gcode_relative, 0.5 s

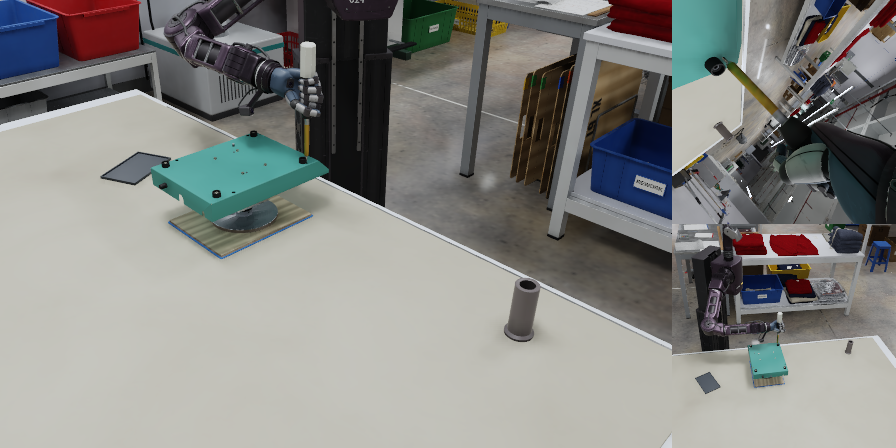R 534 -233 261, 100 8 -4, -9 98 -17, 0, tips 29 54 86, 17 32 57, 5 30 57, -8 27 53, -18 26 51. Base. Camera 1664 -489 705, -83 22 -51, 25 97 1

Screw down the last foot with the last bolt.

G91 G1 X2.2 Y0.1 Z0.9 A0.1 B0.2 C0.1 S0.0
